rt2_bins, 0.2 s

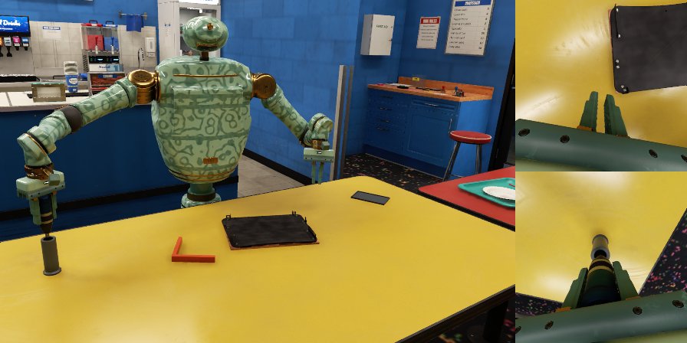R 496 -570 170, -2 -2 -100, 64 -77 0, 36. L 397 342 156, 22 -13 -97, -48 -88 0, 12. Base. Camera 1707 -438 661, -88 36 -30, 37 93 3

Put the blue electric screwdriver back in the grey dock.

0 128 128 121 128 128 128 255 128 128 128 128 128 128 228 128 128 128
